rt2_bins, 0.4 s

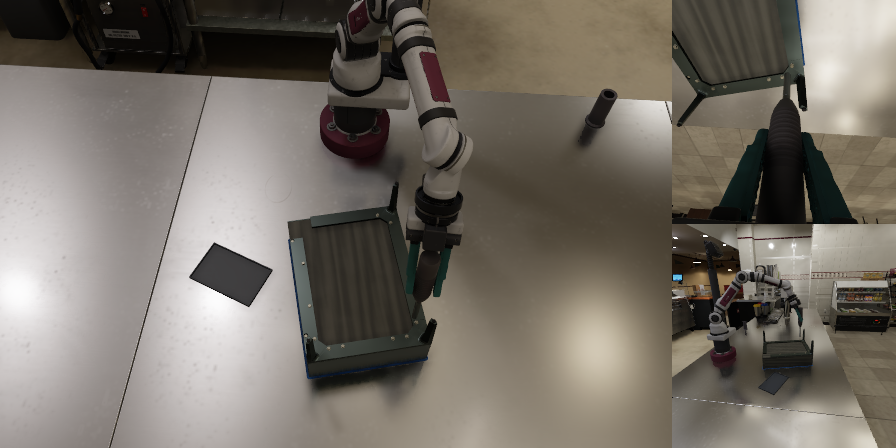R 543 140 252, 42 -2 -91, 5 100 0, 32. Camera 981 36 1108, -54 -5 -84, -8 100 0

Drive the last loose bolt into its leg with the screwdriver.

0 127 130 123 129 128 129 254
